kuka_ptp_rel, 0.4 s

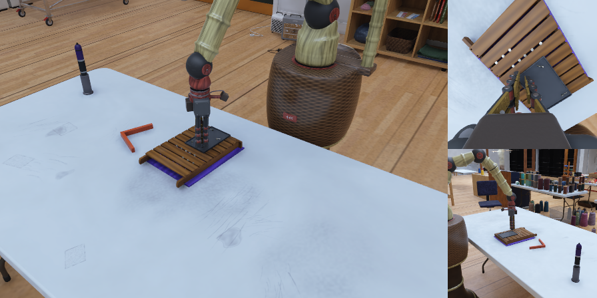R joints 16 24 40 85 0 31 26, 575 -152 81, 1 -1 -100, -67 -75 0, 11. Torso joints 255. Base. Camera 1427 565 828, -66 -48 -58, -59 81 0

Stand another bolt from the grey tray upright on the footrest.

PTP_REL {A1 1.35, A2 -2.37, A3 1.25, A4 3.00, A5 0.59, A6 -2.05, A7 -31.82}
